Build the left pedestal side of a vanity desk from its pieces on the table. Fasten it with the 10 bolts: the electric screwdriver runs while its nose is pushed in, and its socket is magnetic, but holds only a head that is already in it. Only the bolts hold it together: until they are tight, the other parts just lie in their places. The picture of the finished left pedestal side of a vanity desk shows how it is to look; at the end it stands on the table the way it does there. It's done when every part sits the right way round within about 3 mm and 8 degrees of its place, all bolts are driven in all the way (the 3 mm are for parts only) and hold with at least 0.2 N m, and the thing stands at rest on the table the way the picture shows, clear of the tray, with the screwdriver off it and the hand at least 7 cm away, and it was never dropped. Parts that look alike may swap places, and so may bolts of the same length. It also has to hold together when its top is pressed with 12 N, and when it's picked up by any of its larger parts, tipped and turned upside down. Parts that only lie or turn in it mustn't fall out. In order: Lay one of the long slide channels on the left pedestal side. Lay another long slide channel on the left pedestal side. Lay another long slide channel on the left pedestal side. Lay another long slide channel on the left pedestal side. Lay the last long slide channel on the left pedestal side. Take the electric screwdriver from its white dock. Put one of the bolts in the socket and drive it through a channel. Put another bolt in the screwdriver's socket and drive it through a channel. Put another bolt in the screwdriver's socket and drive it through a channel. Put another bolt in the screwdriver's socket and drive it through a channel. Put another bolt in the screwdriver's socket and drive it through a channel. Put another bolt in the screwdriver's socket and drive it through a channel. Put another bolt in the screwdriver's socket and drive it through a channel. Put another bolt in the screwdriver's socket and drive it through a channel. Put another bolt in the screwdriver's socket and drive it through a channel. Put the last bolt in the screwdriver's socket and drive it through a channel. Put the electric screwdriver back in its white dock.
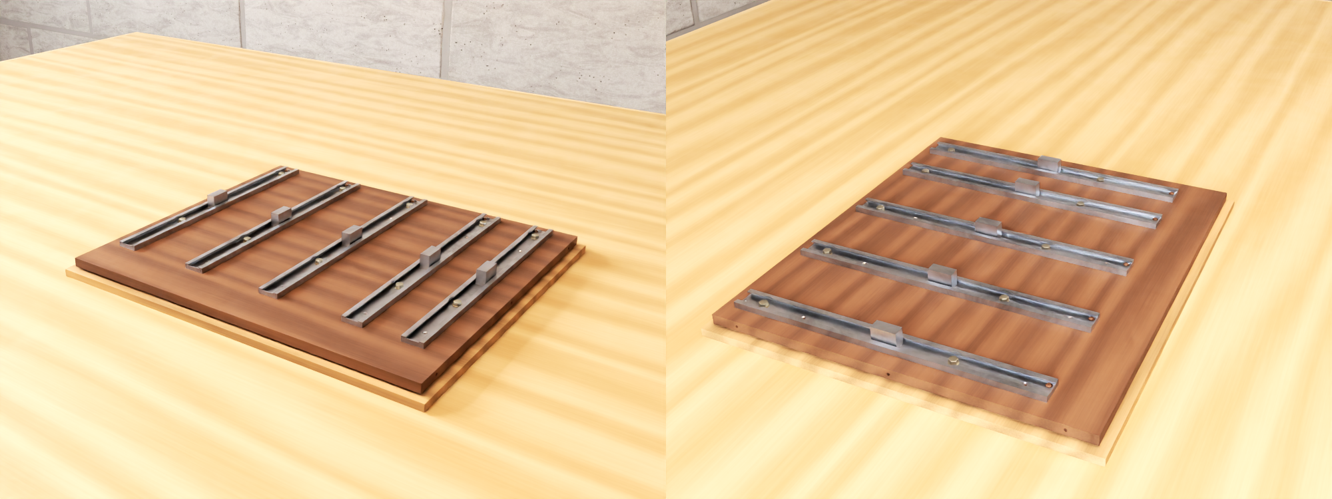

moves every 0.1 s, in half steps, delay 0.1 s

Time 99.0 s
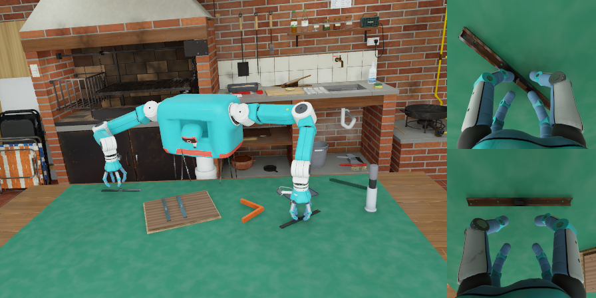C520 R348679652500600500561501421060t500464623i537500623m500537623r463500623e319627718 L569691564501600501448500585041t500528623i526500623m500474622r474500623e585598622

hold
Li501500500
hold
hold
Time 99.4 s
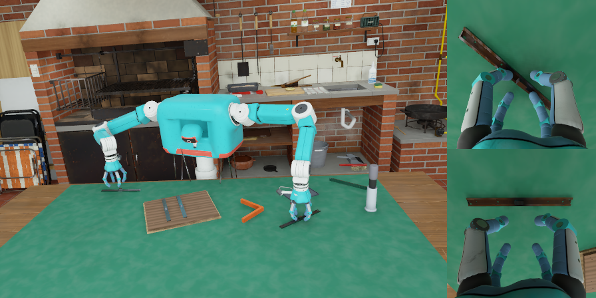C520 R348679652500600500561501421060t500464623i537500623m500537623r463500623e319627718 L569691564501600501448500585043t500528623i528500623m500472623r472500623e585598622

L499500502
L497502503t500497500i498500500m500502500r503500500
L497502503t500494500i495500500m500504500r505500500
Lr505500500
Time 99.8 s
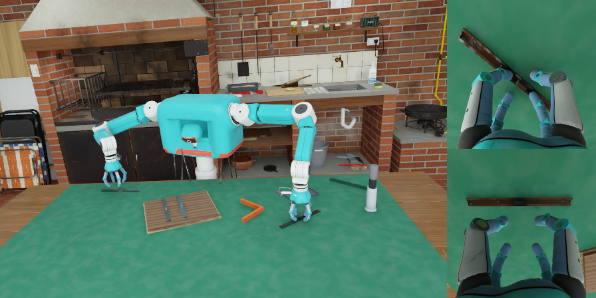C520 R348679652500600500561501421060t500464623i537500623m500537623r463500623e319627719 L569692564501600501448500585041t500527623i528500623m500472623r473500623e585599622

Lt500494500i495500500m500504500r506500500
Lt500495500i495500500m500504500r506500500
Lt500495500i495500500m500504500r506500500
Lt500495500i495500500m500504500r506500500
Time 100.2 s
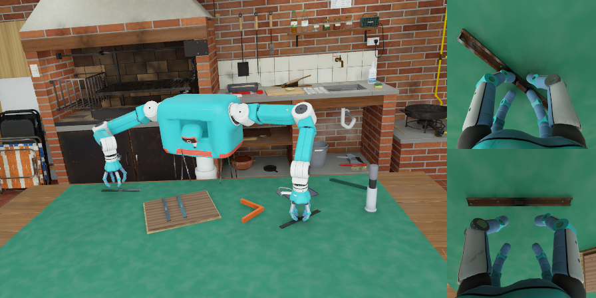C520 R348679652500600500561501421060t500464623i537500623m500537623r463500623e319627719 L569692564501600501448500585030t500520623i522500623m500477623r479500624e585599622

Lt500495500i495500500m500504500r506500500
Lt500495500i495500500m500504500r506500499
Lt500495500i495500500m500504500r506500499
Lt500495500i495500500m500504500r506500499
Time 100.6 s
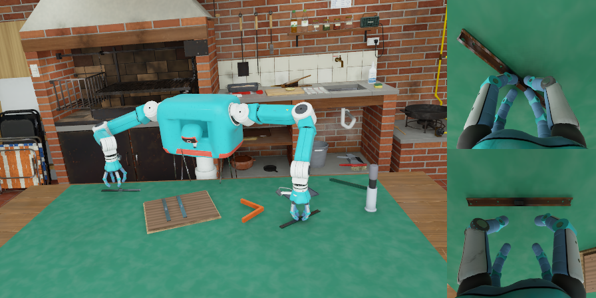C520 R348679652500600500561501421060t500464623i537500623m500537623r463500623e319627718 L569692564501600501448500585019t500514623i517500623m500481623r485500624e585599622

Lt500494500i495500500m500505500r501500500
Lt500494500i499500500
Lt500494499m500505500r500500499
Lt500499499i500500499m500505500r500500499
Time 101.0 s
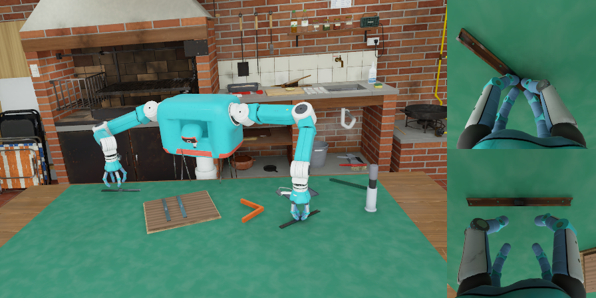C520 R348679652500600500561500421060t500464623i537500623m500537623r463500623e319627718 L569692564501600501448500585009t500508624i515500624m500486623r485500624e585599622

L502498501m500505500
Lm500505500
Lm500505500
Lt500496498i494500498m500504498r505500498
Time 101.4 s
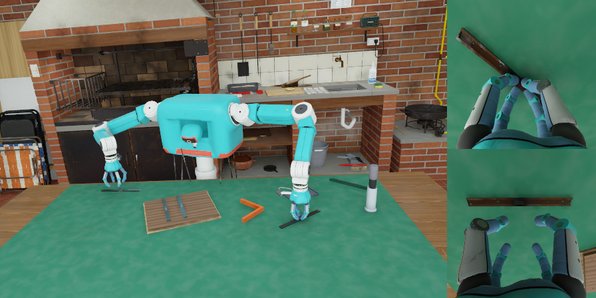C520 R348679652500600500561500421060t500464623i537500623m500537623r463500623e319627719 L569692564501600501448500585006t500509624i515500624m500490624r485500623e585599622

Lt500493497i491500496m500507496r508500497
Lm500507495
hold
hold
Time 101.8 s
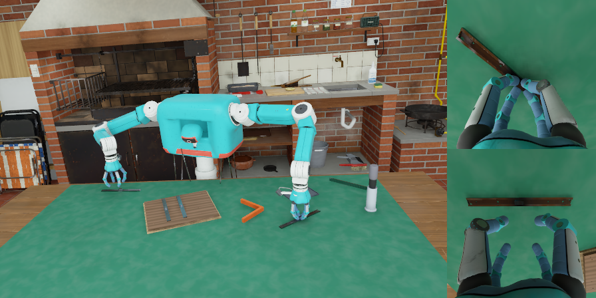C520 R348679652500600500561500421060t500464623i537500623m500537623r463500623e319627719 L569692564501600501448500585004t500508623i514500623m500490623r487500623e585599622

Lt500495497
hold
hold
hold
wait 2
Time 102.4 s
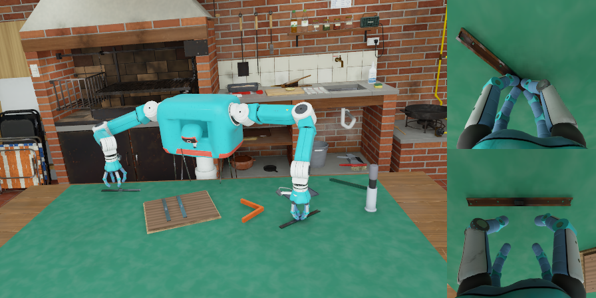C520 R348679652500600500561501421060t500464623i537500623m500537623r463500623e319627718 L569692564501600501448500585005t500508623i514500623m500490623r487500623e585599622

hold
hold
Lm500508496
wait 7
Li493501497
Li493501497
Li493501497
Li493501497
Li493501497
Li493501497
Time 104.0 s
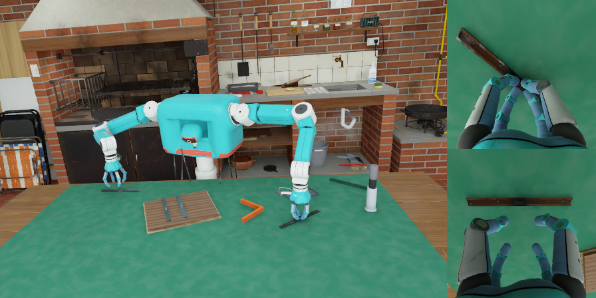C520 R348679652500600500561501421060t500464623i537500623m500537623r463500623e319627718 L569692564501600501448500585005t500508623i514500623m500490623r487500623e585599622

Li493501497
Li493501497
Li493501497
L500488500i493501497
L502470501i493501497
L495454502497498501500i493501497
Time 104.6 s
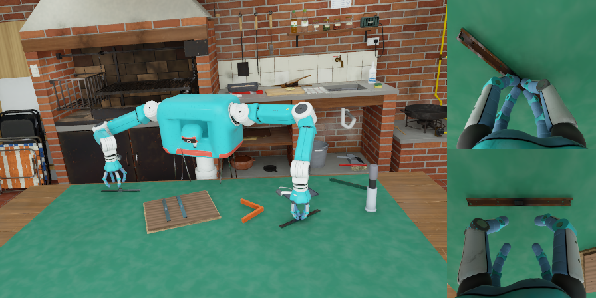C520 R348679652500600500561501421060t500464623i537500623m500537623r463500623e319627718 L569691564501600501448499585005t500508623i514500623m500490623r487500623e585598622

L484446506497494501500i493501497
L463452515500488500500i493501497
L442464524500480500500i493501497r507501497
L427478530500476500500i493501497r507501497
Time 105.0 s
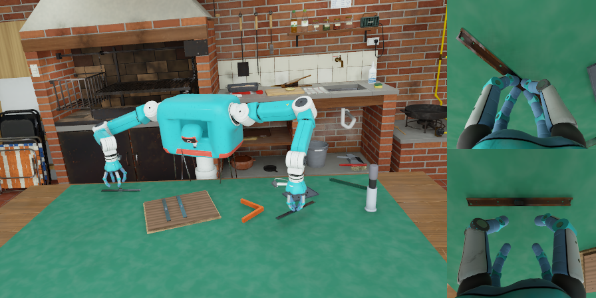C520 R348679652500600500561501421060t500464623i537500623m500537623r463500623e319627718 L563681566500600500442500582005t500508623i514500623m500490623r487500623e586592624

L414490534500472500500i493501497m500508495
L407496535500470500500i493501497
L403498535502468501500i493501497
L404496538502468501500i493501497r507501497
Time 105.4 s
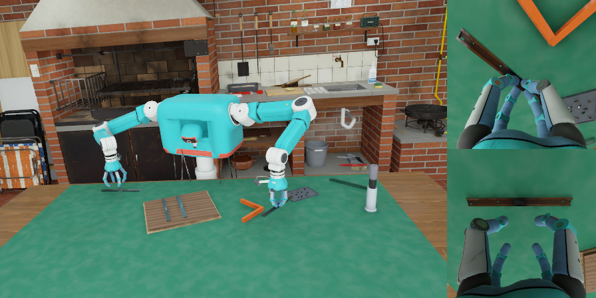C520 R348679652500600500561501421060t500464623i537500623m500537623r463500623e319627718 L544680573501600500426500568005t500508623i514500623m500490623r487500623e586592623

L406494539500468500500i493501497r507501497
L406494539500468500500i493501497r507501497
L407496535499468502500i493501497r507501497e470530462
L407496535499468502500i493501497r507501497
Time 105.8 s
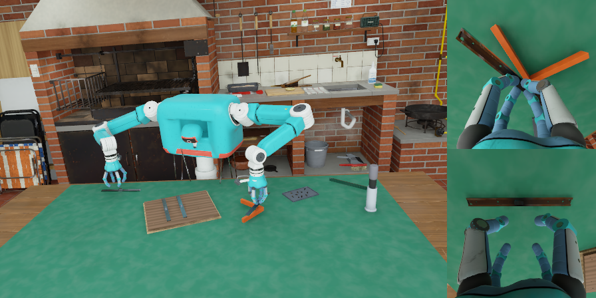C520 R348679652500600500561501421060t500464623i537500623m500537623r463500623e319627718 L524680581501600501413500549004t500508623i514500623m500490623r487500623e582598617

L408494538500468500500i493501497r507501497
L411494537500468500500i493501497r507501497
L409494531500468500500i493501497r507501497
L409494531500468500500i493501497r507501496
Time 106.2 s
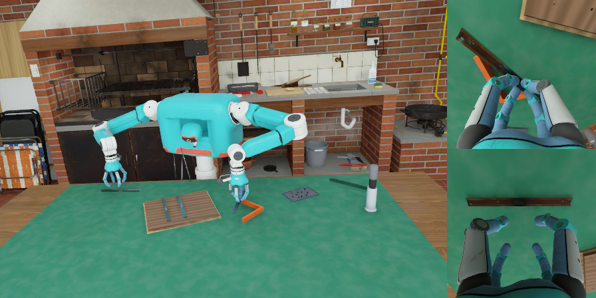C520 R348679652500600500561501421060t500464623i537500623m500537623r463500623e319626719 L504679589501600500404500527004t500508623i514500623m500490623r487500623e573607608

L405494536500468500500i493501497m501508496r507501496
L404496538500468500500i493501497m501508496r507501496e419540455
L407498541500468500500i493501497m501508496r506501497
L408496540500468500500i493501497m501508496r506501497
